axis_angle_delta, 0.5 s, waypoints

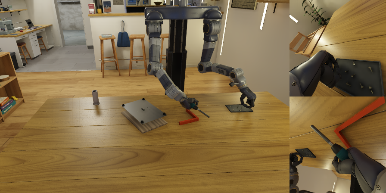R 453 34 86, -57 82 -2, -1 -3 -100, 0, tips 35 63 103, 20 37 68, 5 36 69, -9 31 66, -21 29 65. L 437 383 10, 0 1 -100, -79 -62 -1, 0, tips 18 -40 106, 19 -53 108, 6 -44 64, -10 -42 57, -21 -41 52. Base. Camera 1568 -333 677, -90 3 -44, 4 100 -2

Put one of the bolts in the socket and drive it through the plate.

right position: 0.6 -0.4 0.0; rotation: -0.77 -0.63 -0.09 0.9; thumb: -0.1 0.2 -0.1; index: 0.1 0.8 -1.0; middle: 0.0 0.7 -1.3; ring: -0.1 1.0 -1.9; little: -0.1 1.1 -1.8
left position: 0.0 0.0 0.0; gripper: 0.0; thumb: 0.1 -0.3 -0.2; index: 0.1 0.4 -0.3; middle: 0.0 0.0 0.0; ring: 0.0 0.0 0.0; little: 0.1 0.1 0.1
base: 0.0 0.0 0.0
